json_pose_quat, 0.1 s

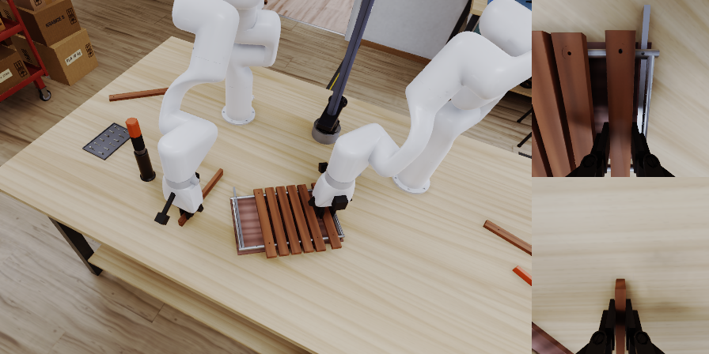R 533 -247 37, 0 0 -100, -3 -100 0, 11. L 352 116 55, 0 0 -100, -58 81 0, 25. Camera 958 134 887, -59 -21 -78, -42 90 8
{"right": {"position": [0.533, -0.247, 0.037], "rotation": [0.000, -1.000, 0.016, 0.000], "gripper": 0.011}, "left": {"position": [0.352, 0.116, 0.055], "rotation": [0.002, 0.305, -0.952, -0.001], "gripper": 0.025}}

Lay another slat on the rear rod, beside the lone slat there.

{"right": {"gripper": 0.000}, "left": {"position": [0.352, 0.117, 0.054], "gripper": 0.040}}
